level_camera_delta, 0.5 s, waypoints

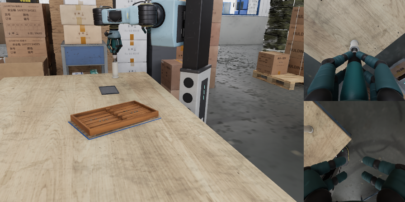R -18 133 1920, 0 100 0, 49 0 87, 30, tips 19 -23 109, 19 23 109, -19 23 109, -19 -23 109. L -245 227 1703, 0 100 0, -86 0 51, 5, tips 19 11 130, 19 -10 131, -19 -8 130, -19 9 131. Base. Camera 411, 1 32 95, 100 -2 0

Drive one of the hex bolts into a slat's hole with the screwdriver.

R500500500500500500501t500500500i500500500m500500500r500500500 L500416500500500500495t500489496i500518491m500515493r500483491 B500500500
